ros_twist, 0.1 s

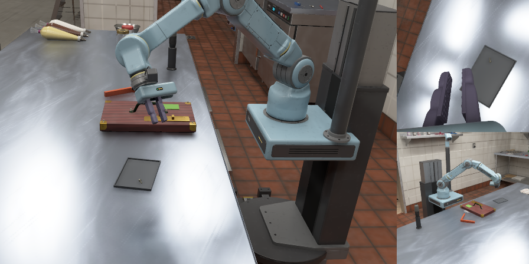R 551 395 158, -31 59 -75, 88 47 0, 16. Base. Camera 579 1364 586, -13 -89 -43, -99 11 7

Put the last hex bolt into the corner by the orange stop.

twist: {linear: {x: 0.073, y: 0.076, z: -0.182}, angular: {x: 0.27, y: 0.14, z: -0.07}}
gripper: {position: 0.016}
cmd_vel: {linear: {x: 0.000, y: 0.000}, angular: {z: 0.00}}
